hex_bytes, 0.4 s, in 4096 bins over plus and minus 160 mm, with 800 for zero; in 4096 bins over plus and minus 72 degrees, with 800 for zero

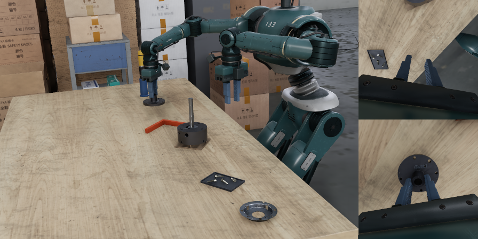R -149 567 2023, 0 100 0, -39 1 -92, 28. L 155 459 1522, 0 100 0, 80 0 59, 31. Base. Camera 660, -2 32 95, 100 6 0

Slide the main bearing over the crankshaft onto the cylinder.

9298446E8801800A8FE3B800800800800800800B8A800800800
